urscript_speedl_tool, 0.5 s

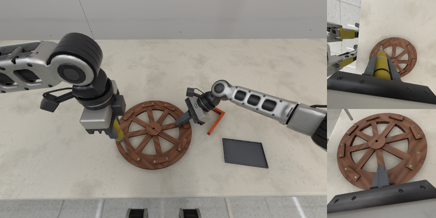R 64 515 321, -66 73 -15, -23 -1 97, 0. L -130 343 196, 0 100 0, -3 0 100, 30. Base. Head 0 53. Camera 541, 0 80 60, 100 0 0

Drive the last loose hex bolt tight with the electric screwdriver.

speedl(in_tool([0.000, 0.000, 0.000, 0.00, 0.00, 0.00]), a=5) # right
rq_move(254) # right
speedl(in_tool([-0.001, 0.000, 0.024, 0.00, 0.00, 0.00]), a=5) # left
rq_move(210) # left
set_base([0.000, 0.000, 0.000])
set_head([0.00, 0.00])
